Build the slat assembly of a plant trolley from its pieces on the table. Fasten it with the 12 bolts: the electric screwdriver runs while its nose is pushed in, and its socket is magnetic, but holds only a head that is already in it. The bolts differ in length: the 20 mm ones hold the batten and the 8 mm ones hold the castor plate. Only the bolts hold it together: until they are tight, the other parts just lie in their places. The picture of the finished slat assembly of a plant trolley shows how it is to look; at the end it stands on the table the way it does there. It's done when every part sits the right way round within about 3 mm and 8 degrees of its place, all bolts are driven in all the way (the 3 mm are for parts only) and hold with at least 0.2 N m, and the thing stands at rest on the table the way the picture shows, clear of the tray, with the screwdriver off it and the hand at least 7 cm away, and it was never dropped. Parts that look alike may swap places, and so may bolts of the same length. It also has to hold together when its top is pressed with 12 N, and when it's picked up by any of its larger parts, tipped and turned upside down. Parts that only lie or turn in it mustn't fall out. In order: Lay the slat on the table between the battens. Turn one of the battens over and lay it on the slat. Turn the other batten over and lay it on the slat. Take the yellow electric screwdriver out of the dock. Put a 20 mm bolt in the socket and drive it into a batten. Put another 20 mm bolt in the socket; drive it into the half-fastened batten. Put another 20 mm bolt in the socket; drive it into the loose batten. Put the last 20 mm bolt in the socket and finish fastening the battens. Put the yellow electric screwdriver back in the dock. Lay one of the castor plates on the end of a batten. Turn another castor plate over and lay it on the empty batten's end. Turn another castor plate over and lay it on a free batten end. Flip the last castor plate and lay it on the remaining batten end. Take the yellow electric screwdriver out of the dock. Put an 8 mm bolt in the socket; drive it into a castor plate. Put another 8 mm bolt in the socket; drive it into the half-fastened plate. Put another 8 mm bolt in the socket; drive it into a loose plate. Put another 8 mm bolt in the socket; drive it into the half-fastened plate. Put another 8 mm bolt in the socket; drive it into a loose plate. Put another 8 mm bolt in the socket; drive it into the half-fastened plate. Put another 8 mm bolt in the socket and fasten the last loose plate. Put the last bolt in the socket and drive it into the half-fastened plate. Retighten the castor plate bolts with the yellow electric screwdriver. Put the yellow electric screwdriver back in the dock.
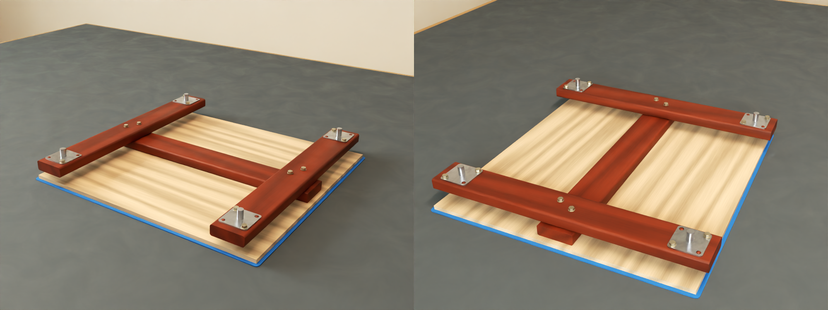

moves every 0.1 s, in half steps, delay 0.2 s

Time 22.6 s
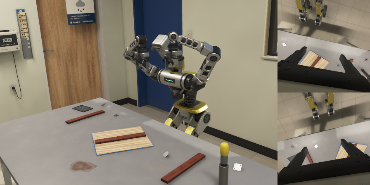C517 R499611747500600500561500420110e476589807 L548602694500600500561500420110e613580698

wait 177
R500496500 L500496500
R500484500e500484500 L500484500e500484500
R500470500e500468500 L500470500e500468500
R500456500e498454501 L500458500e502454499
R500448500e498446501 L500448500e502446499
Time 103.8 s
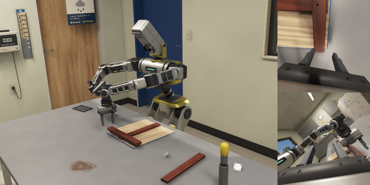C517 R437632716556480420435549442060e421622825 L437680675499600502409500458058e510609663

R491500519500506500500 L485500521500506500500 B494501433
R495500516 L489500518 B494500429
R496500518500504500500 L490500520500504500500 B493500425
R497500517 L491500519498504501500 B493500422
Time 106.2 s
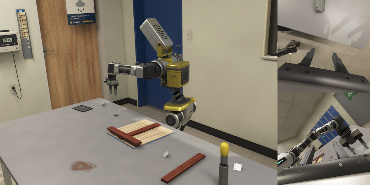C517 R476632850437480425428549548060e578622894 L436680839501600501436500577058e446609768

R481500481500494500500 L484500475500494500500 B498500482
R480500483500494500500 L484500475500494500500 B499500489
R481500484500494500500 L483500473500494500500 B498500495
R483500487500494500500 L486500478499494498500 B492500495
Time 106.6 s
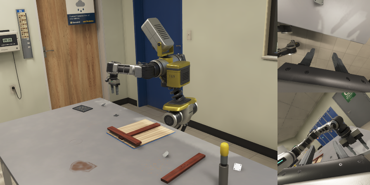C517 R478632851435480427429549550060e583622892 L438680841501600501438500578058e444608771

L493500488 B480500491
R504498499 L504498502500500500500 B465501485
R515498507500504500500 L511498512501504502500 B453501479
R517498510 L515498517 B444501475
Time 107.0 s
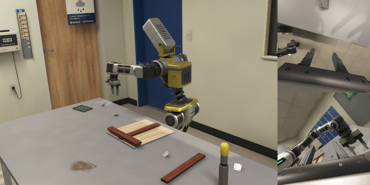C517 R481632847436480426428550549060e584623889 L441680837502600501437501577058e444608767

R517500513500504500500 L513498518500504500500 B439501473
R510500507500504500500 L512498513500504500500 B437502472
R507500503 L507500507 B439502472
R500500500 B444502474
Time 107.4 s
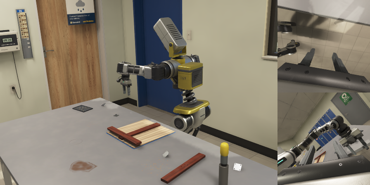C517 R509632838429480433433550556060e613623871 L468680832502600501445500584058e463609763

R496500501 L494502499 B452501478
R489500495500498500500 L490500493500498500500 B462501483
R485502493500496500500 L485500486500496500500 B475500489
R481502491500494500500 L483502483500496500500 B489500496
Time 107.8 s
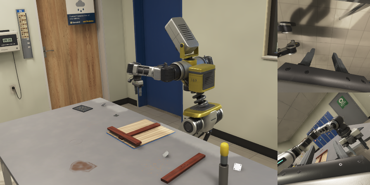C517 R530632827424480438438550561060e640623850 L488680824501600501451500587058e482609754

R479502491500494500500 L479504481499494498500 B498500504
R475502486500494500500 L478502479499494498500 B499500513
R475500483500492500500 L477500472500492500500 B496500523
R475498479500492500500e463498507 L476498468500492500500 B493500532
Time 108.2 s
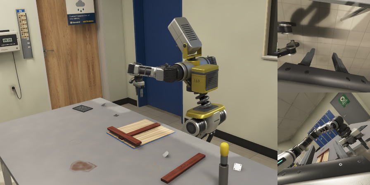C517 R531632820426480436436549559060e642624845 L490680816501600501449500586058e484608747

R474500477500492500500 L474500464500490500500 B491499542
R474500477500492500500 L474500464500490500500 B489499550
R476498478500490500500 L480498465500492500500 B487499558
R478500476500492500500 L483500466500494500500 B486500565
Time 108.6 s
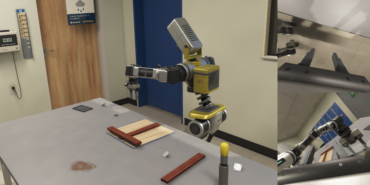C517 R519632807437480425427549547060e625624848 L478680796501600501435500576058e480607729

R481500477500494500500 L484502467500494500500 B485499571
R485500479500494500500 L487500472500494500500 B484499576
R490500483 L494500478500494500500 B483499579
R492500486500496500500 L496500481 B483499581
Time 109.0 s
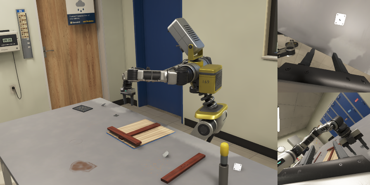C517 R505632781459480411417549527060e600625846 L469680761501600501418500558058e484607696

R495500489 L499500486499498498500 B483499582
R498500494 L500498493499498498500 B483498583
L500498497500498500500 B483498581
R502500503 L500500503 B484499578
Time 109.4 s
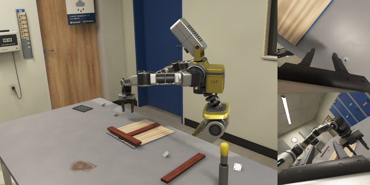C517 R499632751484479403413549504060e573625838 L470680721501600501406500534058e501606663

R500500507 L499500508500502500500 B485499574
R501500512500502500500 L498500514 B486499569
R500500517500504500500 L497500520500504500500 B487499563
R501500522500506500500 L495500524500506500500 B488500555
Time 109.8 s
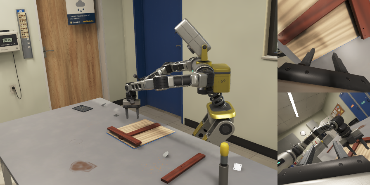C517 R502632725506479402414549484060e553625826 L480680690500600502401500512058e523606639

R499500523500506500500 L493502527500506500500 B490500547
R500500527500508500500 L492500533500506500500 B492500539
R500500530500508500500e520490525 L490500537500508500500 B494500530
R497500534500508500500 L488500538500508500500 B496500520
